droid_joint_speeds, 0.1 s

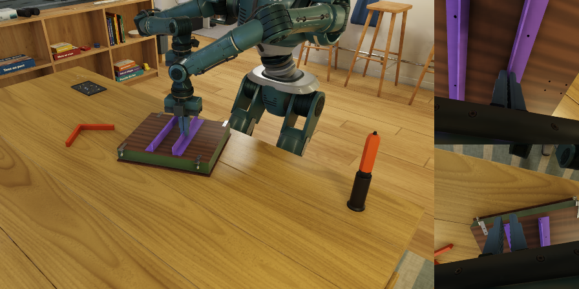R joints 63 50 -70 131 -104 101 -128, 330 -171 153, 0 0 -100, -42 91 0, 11. L joints 98 -2 -126 75 -70 59 93, 471 -29 73, 0 1 -100, -42 91 1, 2. Torso joints 387. Base. Camera 1190 725 661, -65 -55 -52, -65 76 0

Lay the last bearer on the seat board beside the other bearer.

[0.00, 0.00, 0.00, 0.00, 0.00, 0.00, 0.00, 0.90, -0.04, -0.02, -0.01, -0.05, -0.01, -0.01, -0.02, 1.00, 0.000, 0.000, 0.000, 0.00]
